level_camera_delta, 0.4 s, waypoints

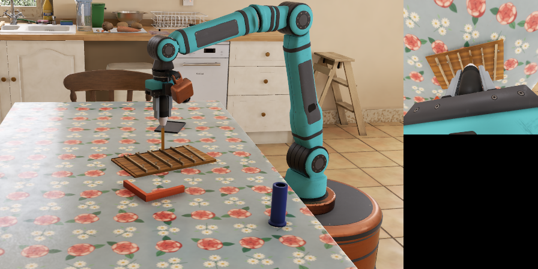R -118 487 1776, 1 100 0, 83 -1 56, 36. Base. Camera 1395, 1 30 95, 100 -3 0

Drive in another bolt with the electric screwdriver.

R500504500501500500490 B500500500
